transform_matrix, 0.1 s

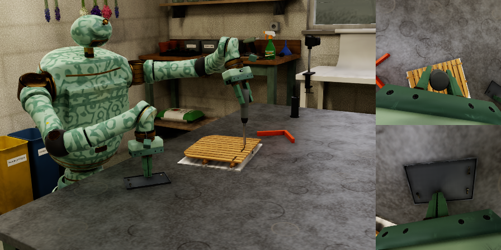R 565 -78 777, 0 0 -100, -37 -93 0, 1. L 696 302 982, 42 -4 -91, -10 -100 0, 34. Base. Camera 1631 -921 1314, -69 68 -26, 71 71 -4
right matrix: 0.929 -0.370 -0.003 0.565 -0.370 -0.929 0.000 -0.078 -0.003 0.001 -1.000 0.777; gripper: 0.001
left matrix: 0.901 -0.099 0.421 0.696 -0.090 -0.995 -0.042 0.302 0.423 0.000 -0.906 0.982; gripper: 0.034
base: 0.000 0.000 0.000

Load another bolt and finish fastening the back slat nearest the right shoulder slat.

right matrix: 0.928 -0.373 0.001 0.565 -0.373 -0.928 -0.001 -0.078 0.001 0.001 -1.000 0.774; gripper: 0.000
left matrix: 0.903 -0.099 0.419 0.696 -0.089 -0.995 -0.043 0.302 0.421 0.002 -0.907 0.981; gripper: 0.024
